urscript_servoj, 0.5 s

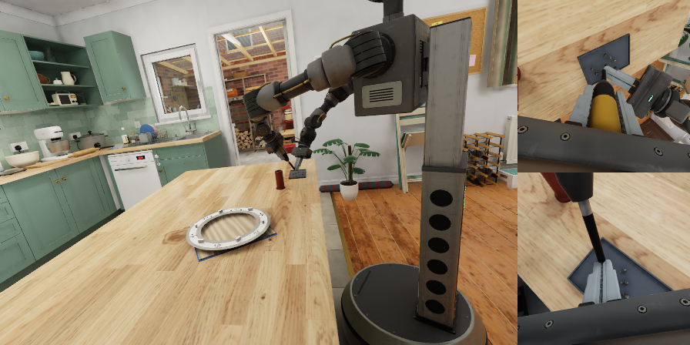R joints 77 24 -122 82 -16 7 -111, 560 -78 45, 11 60 -79, 98 -18 0, 1. L joints 76 14 -91 67 -58 15 -36, 576 3 142, -11 -56 -82, 3 -83 56, 30. Torso joints 793. Base. Camera -186 1061 440, 65 -71 -28, -76 -63 -15
servoj([1.3425, 0.4227, -2.1330, 1.4280, -0.2854, 0.1235, -1.9386]) # right
rq_move(253) # right
servoj([1.3249, 0.2385, -1.5863, 1.1726, -1.0046, 0.2689, -0.6369]) # left
rq_move(185) # left
set_torso([0.793])
set_base([0.000, 0.000, 0.0000])

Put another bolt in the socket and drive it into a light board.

servoj([1.3408, 0.4247, -2.1305, 1.4311, -0.2770, 0.1253, -1.9452]) # right
rq_move(225) # right
servoj([1.3266, 0.2489, -1.5788, 1.1958, -1.0070, 0.2606, -0.6258]) # left
rq_move(252) # left
